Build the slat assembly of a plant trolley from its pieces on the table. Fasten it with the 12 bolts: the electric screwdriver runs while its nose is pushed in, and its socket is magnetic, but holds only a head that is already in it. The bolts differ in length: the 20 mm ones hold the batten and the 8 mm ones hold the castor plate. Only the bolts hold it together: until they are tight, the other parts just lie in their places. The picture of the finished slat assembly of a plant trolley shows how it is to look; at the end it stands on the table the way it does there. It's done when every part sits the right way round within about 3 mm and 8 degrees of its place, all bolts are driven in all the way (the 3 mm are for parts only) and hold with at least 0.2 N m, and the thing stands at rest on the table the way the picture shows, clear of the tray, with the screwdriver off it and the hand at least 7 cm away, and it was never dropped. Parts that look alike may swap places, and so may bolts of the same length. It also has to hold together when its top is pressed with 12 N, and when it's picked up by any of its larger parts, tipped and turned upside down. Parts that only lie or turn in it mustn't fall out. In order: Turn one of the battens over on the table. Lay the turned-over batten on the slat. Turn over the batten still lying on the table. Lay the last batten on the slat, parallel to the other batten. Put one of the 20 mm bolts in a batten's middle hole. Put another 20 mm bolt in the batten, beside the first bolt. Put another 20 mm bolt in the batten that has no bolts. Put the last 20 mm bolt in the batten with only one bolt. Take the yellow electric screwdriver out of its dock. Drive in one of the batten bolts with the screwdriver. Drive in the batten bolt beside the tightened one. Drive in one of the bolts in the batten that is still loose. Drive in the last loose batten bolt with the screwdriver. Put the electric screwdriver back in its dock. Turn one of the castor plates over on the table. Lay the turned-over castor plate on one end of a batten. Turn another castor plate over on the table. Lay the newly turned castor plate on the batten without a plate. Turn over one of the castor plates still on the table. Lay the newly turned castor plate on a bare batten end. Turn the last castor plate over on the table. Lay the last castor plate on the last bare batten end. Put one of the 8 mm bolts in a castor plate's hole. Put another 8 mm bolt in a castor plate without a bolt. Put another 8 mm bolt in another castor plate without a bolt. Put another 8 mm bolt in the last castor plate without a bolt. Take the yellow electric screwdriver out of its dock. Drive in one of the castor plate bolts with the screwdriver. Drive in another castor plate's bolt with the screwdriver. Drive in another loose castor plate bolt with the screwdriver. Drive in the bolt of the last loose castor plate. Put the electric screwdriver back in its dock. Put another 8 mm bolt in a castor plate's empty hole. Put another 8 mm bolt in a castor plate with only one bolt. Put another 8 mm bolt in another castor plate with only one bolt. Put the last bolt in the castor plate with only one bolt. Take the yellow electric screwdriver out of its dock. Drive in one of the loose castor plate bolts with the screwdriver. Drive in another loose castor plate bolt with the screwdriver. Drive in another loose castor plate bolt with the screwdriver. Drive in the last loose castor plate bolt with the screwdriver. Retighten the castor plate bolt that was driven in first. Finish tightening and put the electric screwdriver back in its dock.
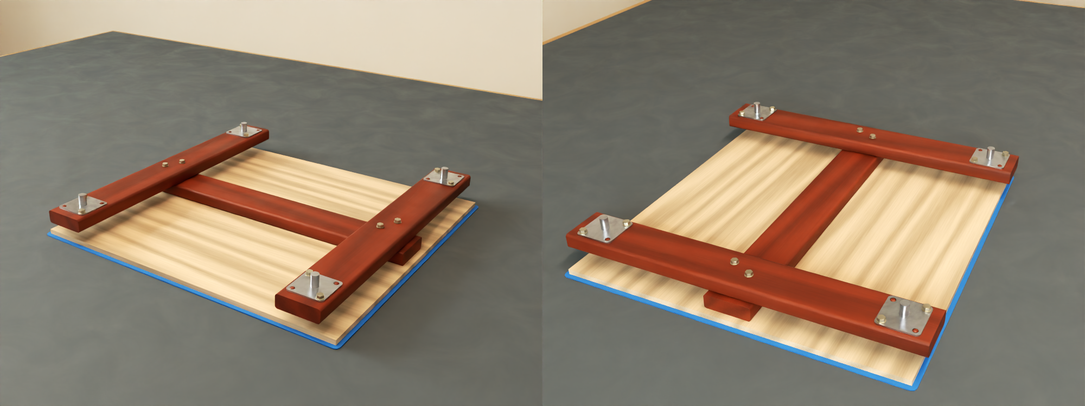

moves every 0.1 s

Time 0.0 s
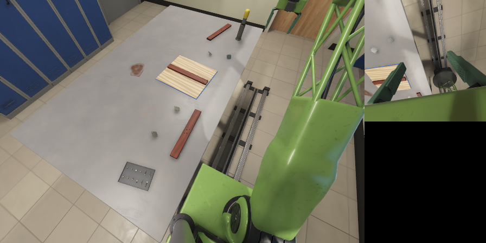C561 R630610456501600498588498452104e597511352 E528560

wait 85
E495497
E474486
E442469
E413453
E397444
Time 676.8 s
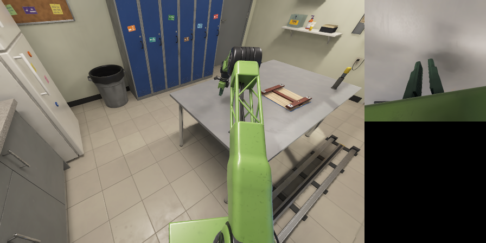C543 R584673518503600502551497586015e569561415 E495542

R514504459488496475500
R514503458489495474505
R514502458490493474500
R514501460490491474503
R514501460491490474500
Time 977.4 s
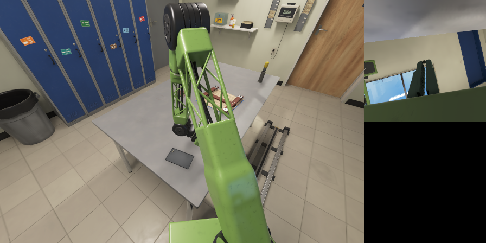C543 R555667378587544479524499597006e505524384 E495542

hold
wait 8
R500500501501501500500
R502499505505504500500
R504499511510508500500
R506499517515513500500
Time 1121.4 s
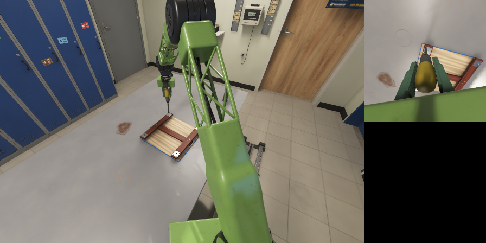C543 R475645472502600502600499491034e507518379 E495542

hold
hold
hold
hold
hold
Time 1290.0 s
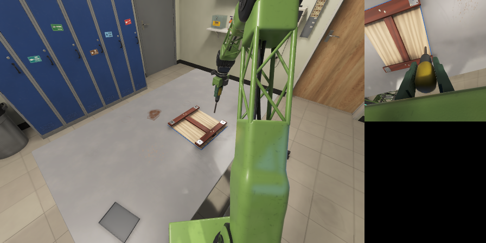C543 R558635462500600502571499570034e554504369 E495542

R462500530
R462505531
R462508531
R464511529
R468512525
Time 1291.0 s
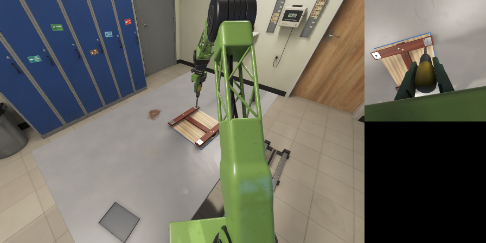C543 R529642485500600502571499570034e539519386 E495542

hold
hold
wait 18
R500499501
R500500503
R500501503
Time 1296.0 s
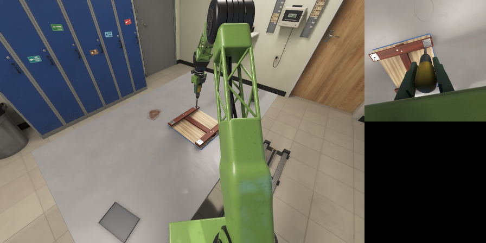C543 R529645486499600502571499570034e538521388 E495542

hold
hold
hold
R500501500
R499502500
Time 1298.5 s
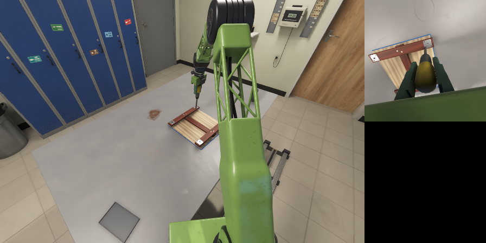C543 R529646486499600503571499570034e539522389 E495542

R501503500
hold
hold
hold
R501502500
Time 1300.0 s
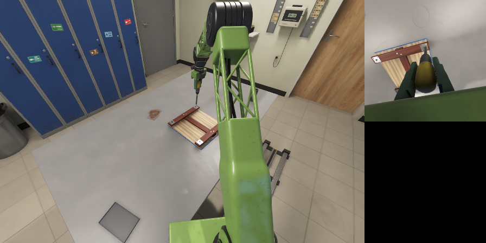C543 R529640493499600502571499570034e539524391 E495542

hold
hold
hold
hold
hold
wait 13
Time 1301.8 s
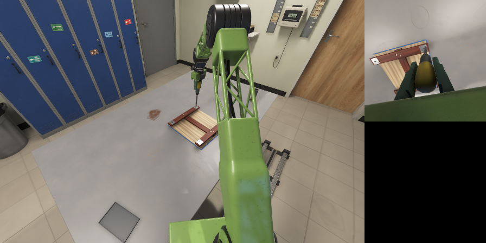C543 R529642494499600502571499570034e539525392 E495542

R499499501
R498500503
R498502503
R499504502
R500503500
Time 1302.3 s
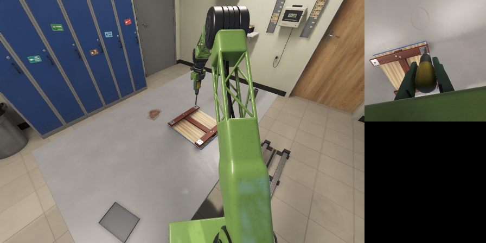C543 R529643495499600502571499570034e538527393 E495542

hold
hold
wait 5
R500500501
R500501501
hold
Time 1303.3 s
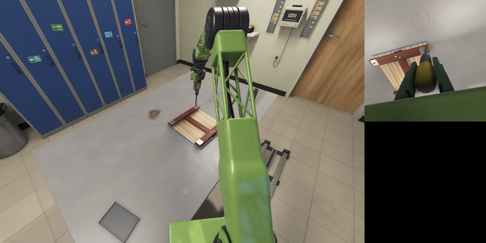C543 R529644495499600502571499570034e538527393 E495542

hold
R500500500
R500501500
hold
R500500500
R500500500
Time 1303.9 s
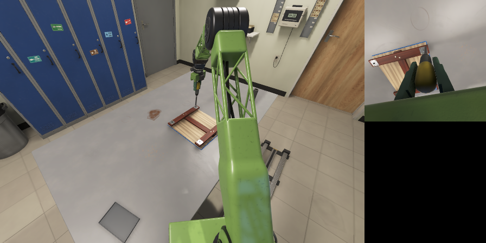C543 R529644495499600502571499570034e538527394 E495542

R500501500
hold
hold
R500501500
hold
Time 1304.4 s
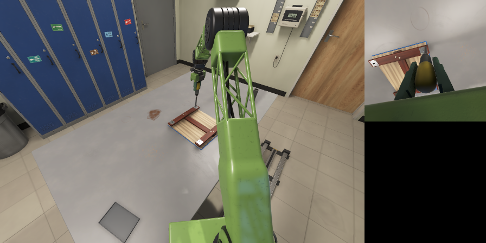C543 R529645495499600502571499570034e538527394 E495542

hold
hold
hold
hold
hold
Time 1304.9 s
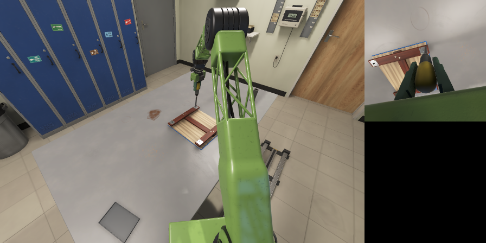C543 R529645495500600502571499570034e538527394 E495542

hold
hold
R500502500
R500503500
R500504499
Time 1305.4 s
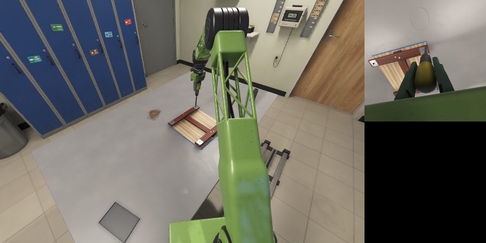C543 R529645495500600502571499570034e538528394 E495542

hold
R500503500
R499504500
R499504500500500501500
hold
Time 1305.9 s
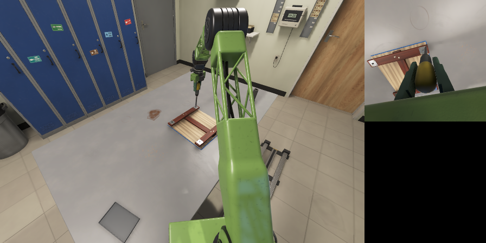C543 R529645495500600502571498570034e538528394 E495542

R499504501
hold
hold
hold
hold
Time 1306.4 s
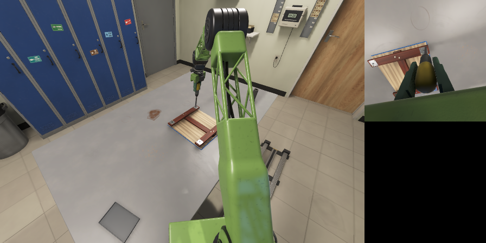C543 R529646495499600502571499570034e538528394 E495542

hold
hold
R500501500
R500499500
R500496501
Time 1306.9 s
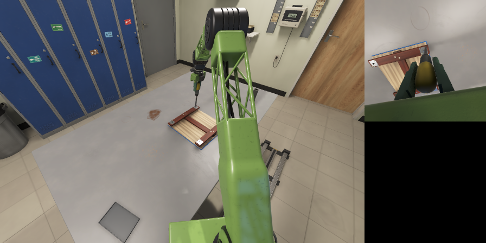C543 R529645495499600502571499570034e538527394 E495542

R500494501
R498489499
R495484494501499500500
R489483487500496500500
R480483478500493500500
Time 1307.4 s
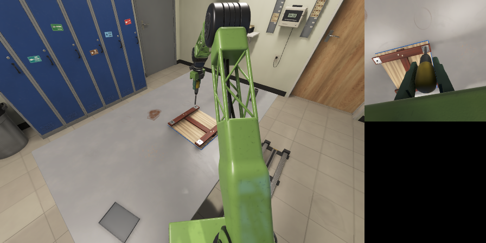C543 R526640492499600503569499572034e537523390 E495542

R472486471500491500500
R468489468500489500500
R468493466499489500500
R468496465500489500500
R468499466500489500500
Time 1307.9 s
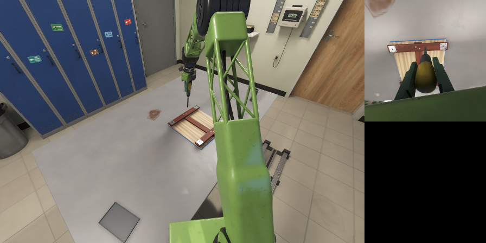C543 R509635474499600503553498584034e528512377 E495542

R468501468499490500500
R467504468499490501500
R467507467500489501500
R470508468500490500500
R472511471499491500500
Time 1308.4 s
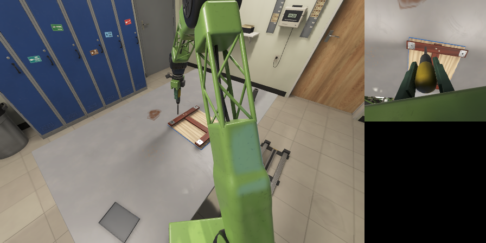C543 R492638456498600503536498593034e519506368 E495542

R477510475499492500500
R484508482500494500500
R491504490
R497502496
hold
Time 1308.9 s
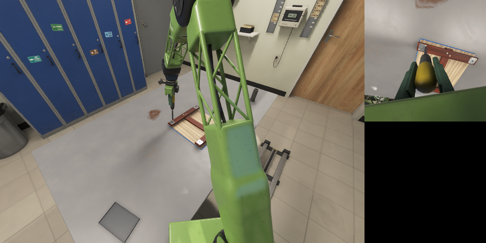C543 R484642448497600502527499596034e514504365 E495542

hold
R500499500
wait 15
R497498501
R495497502
R496500502
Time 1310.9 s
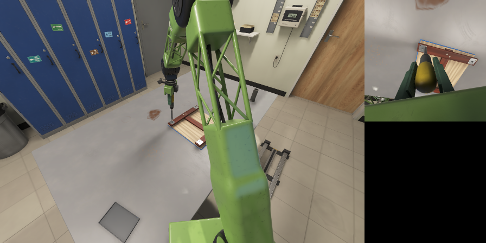C543 R483642448497600502527499596034e513505365 E495542

R499504501
hold
hold
hold
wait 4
R500500500
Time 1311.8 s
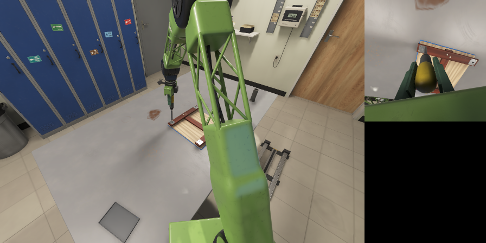C543 R483643449497600502527499596034e513505366 E495542

hold
R500500500
hold
R500500500
hold
R500500500
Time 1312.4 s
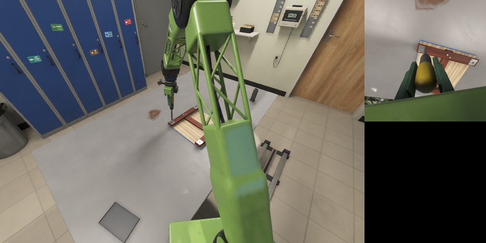C543 R483644449497600502527499596034e513506366 E495542

R500500499
hold
R500500500
hold
R500500500
R500500500
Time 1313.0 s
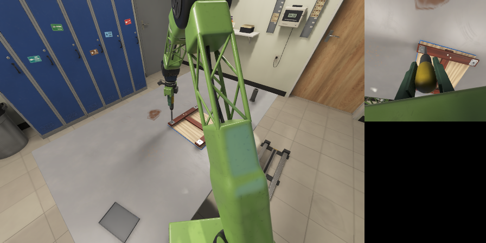C543 R483644449497600502527499596034e513506367 E495542

hold
R500500500
hold
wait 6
R500501500
R500502500
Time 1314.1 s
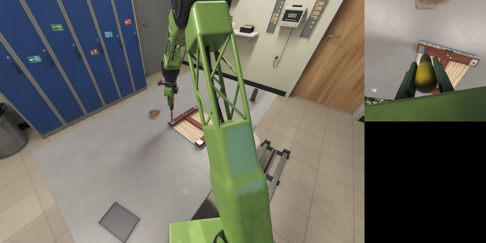C543 R482645449497600502527499596034e513506367 E495542

R501503500
hold
hold
R500503500
hold
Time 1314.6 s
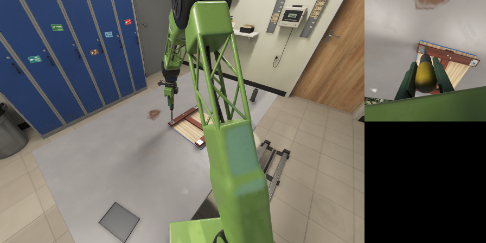C543 R483645449497600502527499596034e513506367 E495542

R500503500
hold
hold
hold
hold
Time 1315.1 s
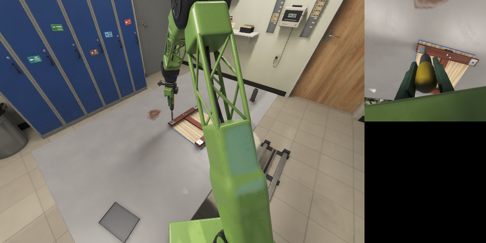C543 R483645449498600503527498596034e512506367 E495542

hold
R499503499
hold
hold
R499504500
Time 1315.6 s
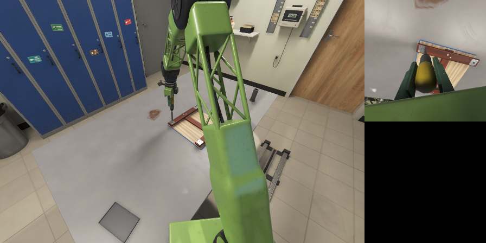C543 R483645449498600502527499596034e512506367 E495542

hold
hold
hold
hold
hold
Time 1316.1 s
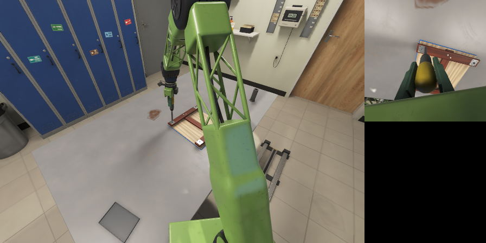C543 R483646449498600502527499596034e512507367 E495542

hold
hold
hold
R499503500
hold
